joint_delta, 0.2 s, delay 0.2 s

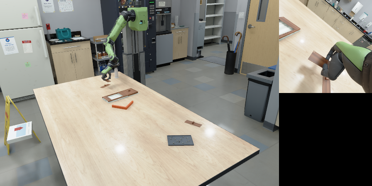R joints -9 41 75 -64 92, 339 -571 77, 2 -5 -100, 11 -99 6, 5, tips 17 33 106, 18 62 107, 7 45 63, -10 43 56. Torso joints 858. Base. Camera 2205 -1286 778, -79 46 -40, 52 86 -4

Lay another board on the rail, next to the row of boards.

R505498497493497495t501507498i501492496m500500500r500499501 B600500500
